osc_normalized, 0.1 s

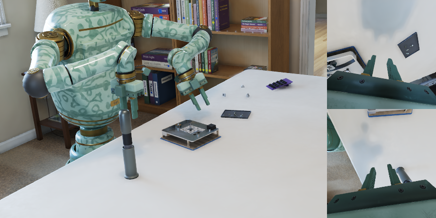R 451 -237 923, -1 1 -100, 100 -2 -1, 33. L 498 149 836, 41 11 -91, 50 80 32, 32. Base. Camera 1481 -1357 1476, -58 74 -34, 80 59 -8

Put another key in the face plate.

[0.000, 0.000, 0.000, 0.000, 0.000, 0.000, 0.39, -0.037, 0.114, -0.003, 0.094, 0.055, -0.096, 0.41, 0.000, 0.000, 0.000]
